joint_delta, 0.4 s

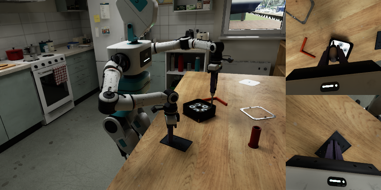R joints 49 67 -64 115 -109 85 -155, 383 -319 15, 0 0 -100, -35 94 0, 5. L joints 100 7 -97 57 101 -91 34, 566 44 189, 1 0 -100, -26 -97 0, 29. Torso joints 323. Base. Camera 588 -1168 650, -35 85 -39, 93 36 -5

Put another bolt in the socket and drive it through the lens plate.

R501500501500502501499502 L501497491497506504498471 T498 B500500500
